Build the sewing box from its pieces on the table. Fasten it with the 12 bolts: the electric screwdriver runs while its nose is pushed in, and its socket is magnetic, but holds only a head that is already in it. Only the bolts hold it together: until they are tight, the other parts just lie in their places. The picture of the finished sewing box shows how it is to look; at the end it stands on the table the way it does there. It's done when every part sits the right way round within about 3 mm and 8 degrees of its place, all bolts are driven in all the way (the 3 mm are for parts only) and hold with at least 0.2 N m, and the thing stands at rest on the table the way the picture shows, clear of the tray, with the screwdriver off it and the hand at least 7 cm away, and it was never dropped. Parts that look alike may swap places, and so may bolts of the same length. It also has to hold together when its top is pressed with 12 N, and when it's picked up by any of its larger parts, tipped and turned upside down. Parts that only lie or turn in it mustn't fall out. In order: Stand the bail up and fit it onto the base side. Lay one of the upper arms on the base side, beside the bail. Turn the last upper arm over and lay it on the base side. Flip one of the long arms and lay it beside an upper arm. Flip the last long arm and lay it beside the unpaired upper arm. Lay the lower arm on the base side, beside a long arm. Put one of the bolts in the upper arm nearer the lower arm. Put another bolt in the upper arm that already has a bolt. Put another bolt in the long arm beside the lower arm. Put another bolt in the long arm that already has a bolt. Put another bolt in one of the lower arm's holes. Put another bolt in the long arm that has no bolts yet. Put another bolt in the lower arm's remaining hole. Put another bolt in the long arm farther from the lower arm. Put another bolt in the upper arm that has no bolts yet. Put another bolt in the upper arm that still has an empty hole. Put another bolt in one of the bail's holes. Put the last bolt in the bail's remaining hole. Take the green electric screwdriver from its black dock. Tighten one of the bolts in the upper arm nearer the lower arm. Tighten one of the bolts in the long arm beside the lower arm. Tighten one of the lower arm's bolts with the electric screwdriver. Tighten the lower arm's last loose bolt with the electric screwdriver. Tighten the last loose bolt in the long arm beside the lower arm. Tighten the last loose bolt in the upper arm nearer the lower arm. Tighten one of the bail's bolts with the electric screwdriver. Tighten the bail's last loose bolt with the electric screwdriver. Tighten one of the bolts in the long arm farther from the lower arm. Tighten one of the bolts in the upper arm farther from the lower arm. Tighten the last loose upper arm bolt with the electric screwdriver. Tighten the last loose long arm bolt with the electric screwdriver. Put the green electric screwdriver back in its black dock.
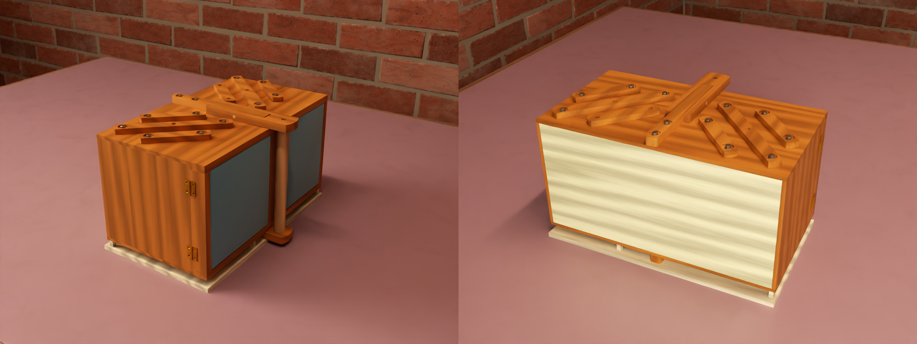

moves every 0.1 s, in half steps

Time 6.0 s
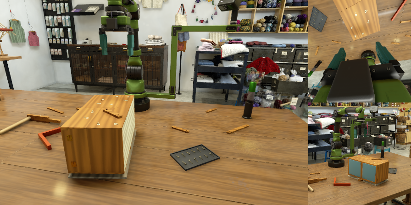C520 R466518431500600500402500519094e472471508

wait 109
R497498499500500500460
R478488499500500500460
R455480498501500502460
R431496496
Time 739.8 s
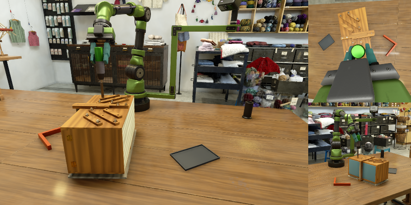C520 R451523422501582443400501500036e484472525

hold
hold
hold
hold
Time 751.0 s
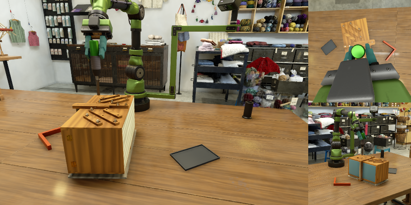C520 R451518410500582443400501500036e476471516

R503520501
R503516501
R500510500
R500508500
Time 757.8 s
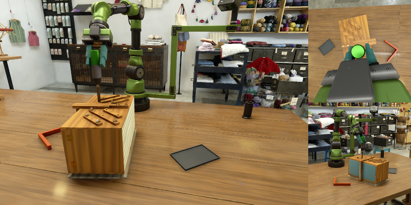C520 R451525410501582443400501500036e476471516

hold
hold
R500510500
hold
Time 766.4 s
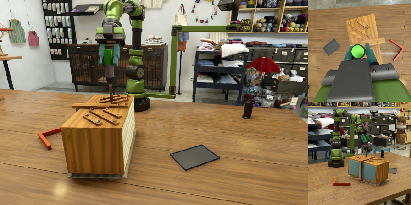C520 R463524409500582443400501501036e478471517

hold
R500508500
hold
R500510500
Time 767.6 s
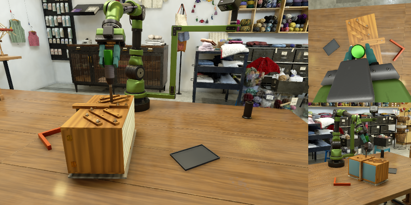C520 R463525409500582443400501501036e478471517

hold
hold
hold
R500510500
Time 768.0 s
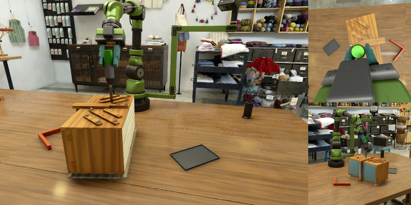C520 R463525409500582443400501501036e478471517

hold
hold
hold
hold
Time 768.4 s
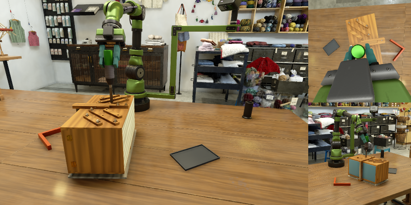C520 R463525409500582443400501501036e478471517

hold
hold
hold
hold
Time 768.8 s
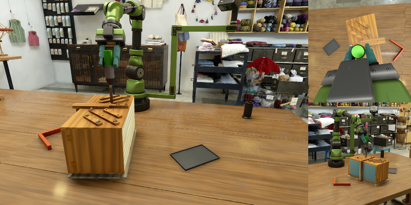C520 R463525409500582443400501501036e478471517

R500510500
hold
hold
hold
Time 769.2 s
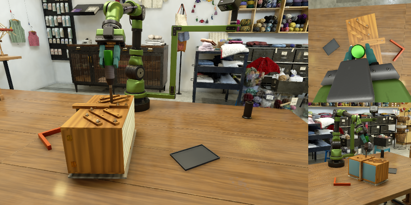C520 R463525409501582443400501500036e478471517

hold
hold
hold
hold
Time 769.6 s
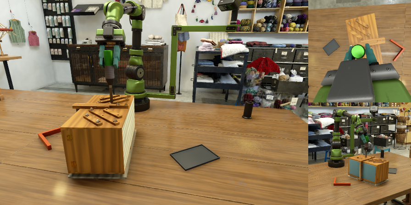C520 R463525409500582443400501501036e478471517

hold
hold
hold
hold
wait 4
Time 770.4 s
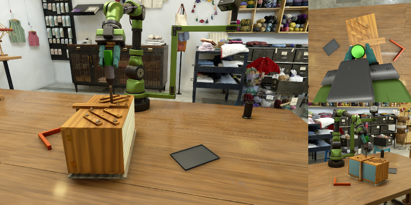C520 R463525409500582443400501501036e478471517

hold
hold
hold
hold
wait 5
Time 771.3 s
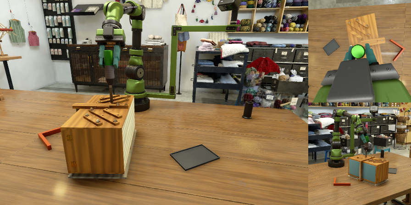C520 R463525409500582443400501501036e478471517

hold
hold
hold
hold
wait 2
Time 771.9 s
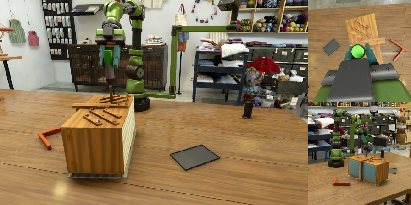C520 R463525409500582443400501501036e478471517

hold
hold
hold
hold
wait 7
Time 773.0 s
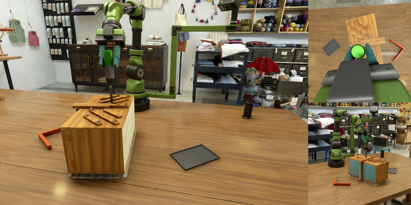C520 R463525409500582443400501501036e478471517

hold
hold
hold
hold
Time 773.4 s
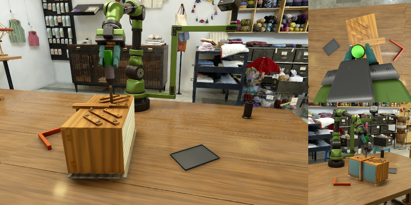C520 R463525409500582443400501501036e478471517

hold
hold
hold
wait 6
R500502500
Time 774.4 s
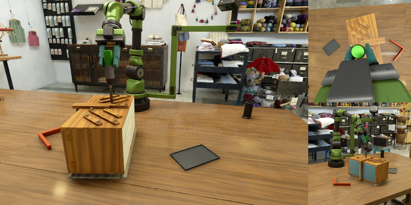C520 R463525409500582443400501501036e478471517

R500492500
R501486502
R501482502
R507470496
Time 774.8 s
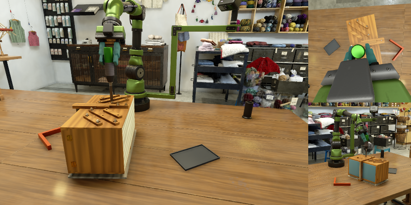C520 R463522409500582443400501501036e478471518

R516460488
R532458479
R547462470
R553476467
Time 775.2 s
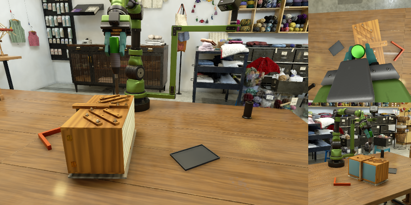C520 R471514404500582443400501501036e476471514

R547492470
R534506478
R521516488
R510514497
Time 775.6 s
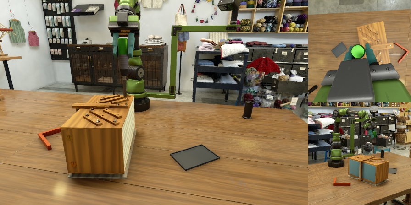C520 R477515400500582443400501502036e474471510

R504506500
R500500500
hold
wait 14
R500508500
